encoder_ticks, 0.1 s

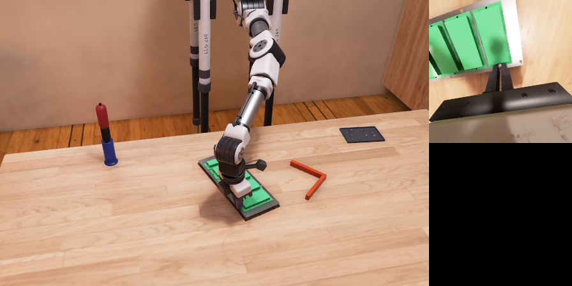R joints 3 90 127 42 -115 -76 -147, 859 -195 35, -9 17 -98, 96 29 -4, 6. Torso joints 687. Base. Camera 1691 -447 894, -79 17 -59, 21 98 0
2081,3068,3493,2524,743,1179,377,6,687,0,0,2048

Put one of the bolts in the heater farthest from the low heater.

2084,3065,3492,2521,744,1180,377,0,687,0,0,2048
